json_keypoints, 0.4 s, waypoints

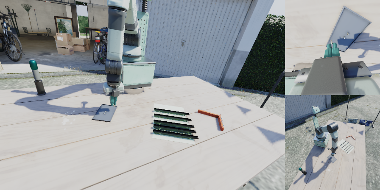R 253 -216 58, -17 2 -99, 6 -100 -3, 5. Camera 861 -373 451, -77 43 -47, 43 90 11
{"arm": {"points": [273.1, -218.7, 176.0, 252.3, -203.3, 58.1, 253.8, -228.5, 57.3]}}

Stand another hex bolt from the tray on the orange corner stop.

{"arm": {"points": [349.4, -175.2, 192.5, 309.6, -179.6, 78.6, 324.7, -200.8, 77.1]}}
